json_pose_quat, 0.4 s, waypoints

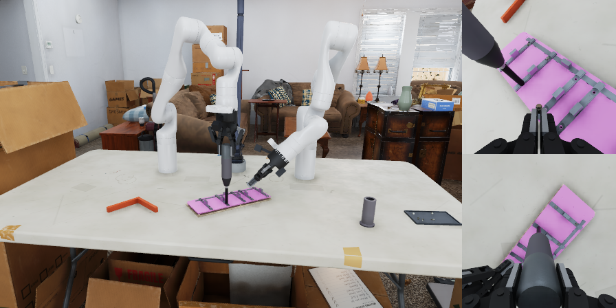R 446 20 228, -1 -1 -100, -26 -97 1, 37. L 391 113 90, 19 -71 -68, -94 6 -32, 2. Camera 1583 190 542, -95 -13 -28, -13 99 0
{"right": {"position": [0.446, 0.020, 0.228], "rotation": [0.004, 0.991, -0.132, -0.005], "gripper": 0.037}, "left": {"position": [0.391, 0.113, 0.090], "rotation": [0.167, 0.579, -0.710, 0.365], "gripper": 0.002}}

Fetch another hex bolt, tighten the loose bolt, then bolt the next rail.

{"right": {"position": [0.446, 0.020, 0.224], "rotation": [0.003, 0.991, -0.132, -0.004], "gripper": 0.000}, "left": {"position": [0.377, 0.062, 0.069], "rotation": [0.252, 0.695, -0.573, 0.355], "gripper": 0.000}}
